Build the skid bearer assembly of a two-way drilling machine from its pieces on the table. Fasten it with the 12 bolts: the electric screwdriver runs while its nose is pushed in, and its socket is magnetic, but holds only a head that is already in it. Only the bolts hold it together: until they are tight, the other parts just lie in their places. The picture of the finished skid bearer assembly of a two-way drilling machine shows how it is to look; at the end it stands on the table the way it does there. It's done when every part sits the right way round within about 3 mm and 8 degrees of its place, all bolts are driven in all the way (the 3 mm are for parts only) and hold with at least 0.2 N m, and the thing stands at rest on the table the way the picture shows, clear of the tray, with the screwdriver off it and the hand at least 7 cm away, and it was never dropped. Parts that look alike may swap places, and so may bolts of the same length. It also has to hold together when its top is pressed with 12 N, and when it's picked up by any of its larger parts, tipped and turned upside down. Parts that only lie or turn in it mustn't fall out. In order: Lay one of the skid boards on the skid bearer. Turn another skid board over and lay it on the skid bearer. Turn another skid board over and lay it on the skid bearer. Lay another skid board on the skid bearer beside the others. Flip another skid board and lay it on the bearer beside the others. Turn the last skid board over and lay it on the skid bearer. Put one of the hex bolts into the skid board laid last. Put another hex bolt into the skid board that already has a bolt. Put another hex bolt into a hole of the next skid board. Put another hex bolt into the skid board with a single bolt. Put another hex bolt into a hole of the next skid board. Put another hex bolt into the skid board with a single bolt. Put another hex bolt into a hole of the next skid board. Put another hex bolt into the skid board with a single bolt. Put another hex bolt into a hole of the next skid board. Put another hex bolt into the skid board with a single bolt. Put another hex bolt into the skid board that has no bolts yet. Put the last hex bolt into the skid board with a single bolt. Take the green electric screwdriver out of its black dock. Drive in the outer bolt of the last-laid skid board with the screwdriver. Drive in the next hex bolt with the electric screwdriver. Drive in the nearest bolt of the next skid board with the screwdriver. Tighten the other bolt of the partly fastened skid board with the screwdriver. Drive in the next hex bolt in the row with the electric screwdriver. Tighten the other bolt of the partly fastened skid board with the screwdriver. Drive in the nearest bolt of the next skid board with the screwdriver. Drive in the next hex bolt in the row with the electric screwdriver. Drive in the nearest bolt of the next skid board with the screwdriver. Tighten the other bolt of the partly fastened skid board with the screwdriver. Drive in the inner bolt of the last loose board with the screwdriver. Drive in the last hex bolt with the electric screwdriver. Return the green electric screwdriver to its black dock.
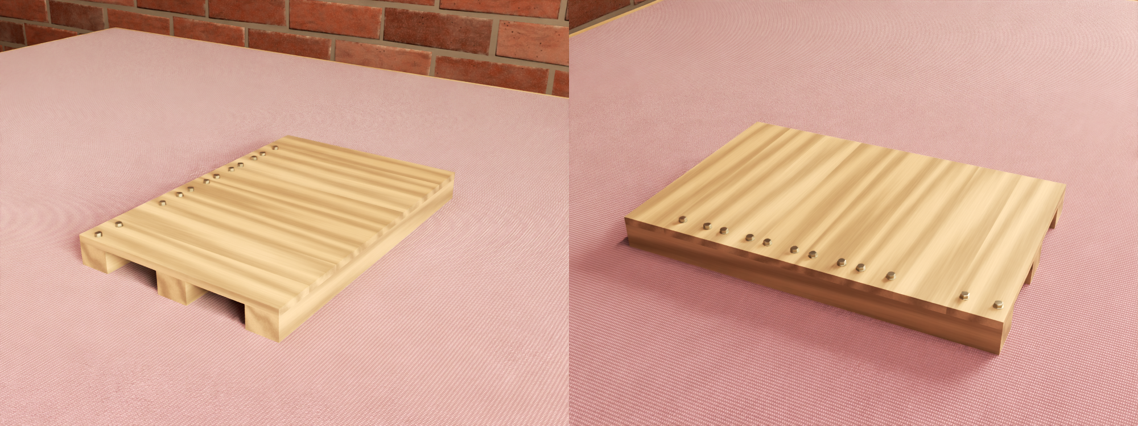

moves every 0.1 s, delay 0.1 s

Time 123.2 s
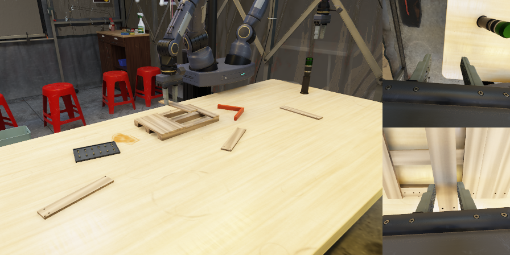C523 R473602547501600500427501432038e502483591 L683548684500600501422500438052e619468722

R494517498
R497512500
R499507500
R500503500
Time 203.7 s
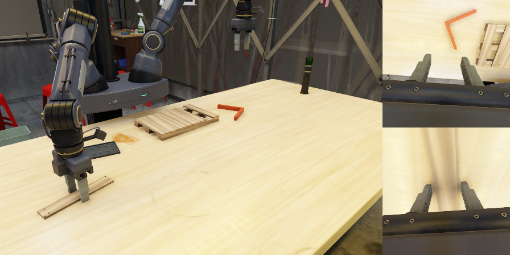C523 R418620412500600500577500436052e412516475 L553548580500600501422501438053e492471625

hold
R499499501
hold
hold
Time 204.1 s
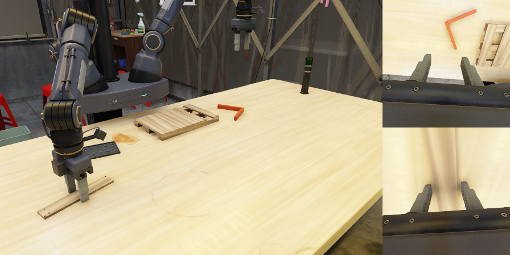C523 R418620412500600500577500436052e412516475 L553548580500600501422501438053e492471625

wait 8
R499499500500500500481
hold
hold
hold
hold
hold
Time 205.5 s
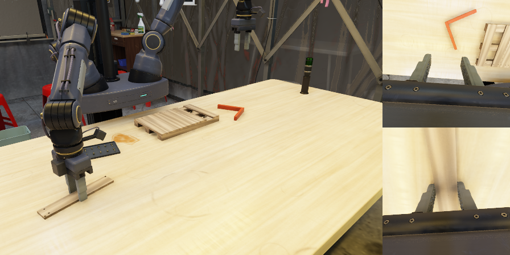C523 R418620411500600500577500436038e412516475 L553548580500600501422501438053e492471625

R500500501500500500492
R500500501500500500492
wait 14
R500498501 L498499498499501499500
R500496501 L495499494497503498500
R500491500500500499500e502497502 L489499488494507496500
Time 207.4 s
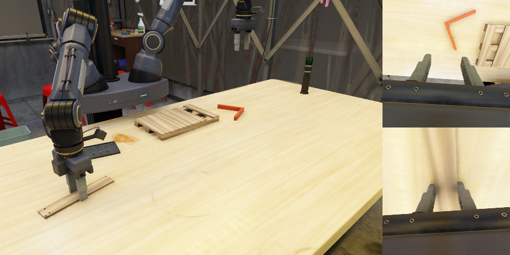C523 R418620412500600500577500436038e412516475 L553548579501600500421501438053e491471625

R499484500 L481498480489512493500
R500477502501500499500 L474498471485517491500
R503470506503501497500 L468498463481521490500
R508465513505501494500 L464498457478524491500
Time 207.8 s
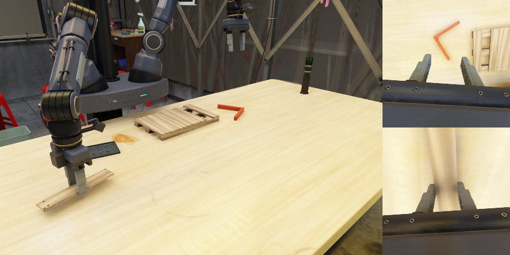C523 R419613412501600501577500436038e412513477 L544548569509598482411500455053e482467626

R512461520508502491500 L462496456476524492500
R514459525510502488500 L461496457476524494500
R517457528512502486500e484476508 L461496458476524496500
R519455530513502485500 L459495456475525499500
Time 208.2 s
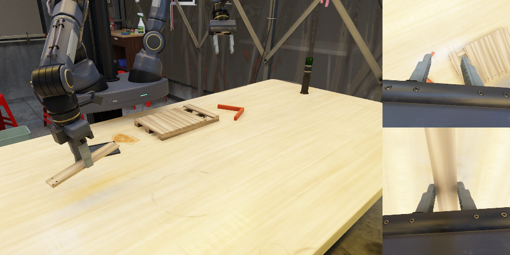C523 R424596420516598512575496434038e407501480 L528547551506586449401500488053e470463626

R519455530514502486500 L458494456474524501500
R518454530514502486500 L458495458474524503500
R517453531514502485500 L458499460475525505500e547516502
R517454531513502485500 L461505465476525507500
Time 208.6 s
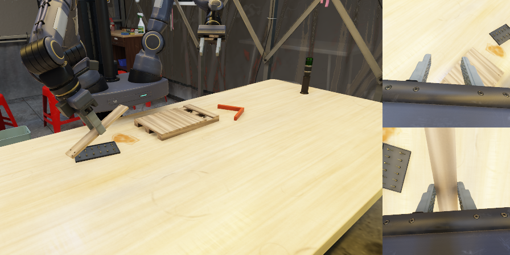C523 R432578433536589529572494431038e399492484 L511546533482562424403500523053e475465626

R518457533514502485500e486484510 L464512469476525510500
R520463535514502486500 L467520472477524512500
R522472538514502487500 L470528476479523513500
R523480541514501487500 L472530480481522513500
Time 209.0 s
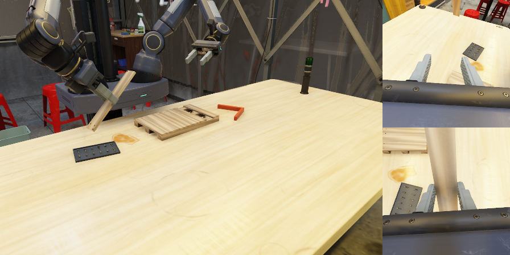C523 R440561446553573543568493427038e393484488 L497552521448532421416499555053e505480625

R524488546514501486500 L475529483484521513500
R524493548514501486500e496494506 L480523487488517511500
R524496549514502486500 L485516492492511508500
R525497548514501486500 L491509496495506505500
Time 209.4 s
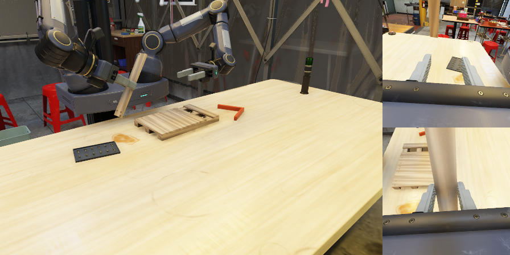C523 R451557465567551554566494425038e389480492 L487564514424504435435500576053e529510615

R525497547514501486500 L496503499498503502500
R525496546514501486500e507505496
R526494547514501486500
R525493545513500487500 L499500501
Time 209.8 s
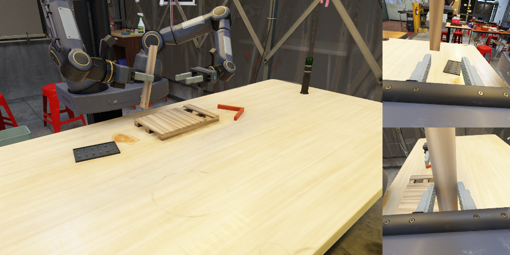C523 R462555485575525561563497423038e390481491 L486565513422500438438500578053e531517611

R522495541512500489500
R517497533510500491500
R510498522507501494500
R505498514504501496500
